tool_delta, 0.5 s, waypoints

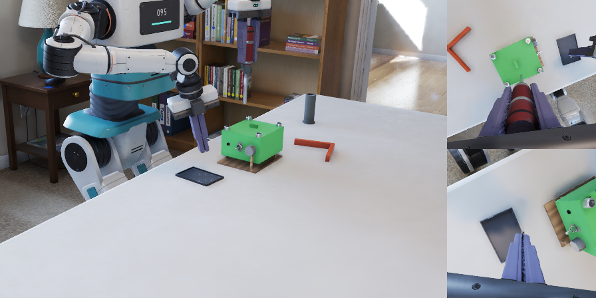R -39 529 1497, 20 96 20, 90 -26 35, 2. L 79 305 1648, 0 100 0, -74 1 -67, 34. Camera 615, 1 34 94, 100 -3 0

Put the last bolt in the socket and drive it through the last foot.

R537551467453535559498 L494510495499500500466
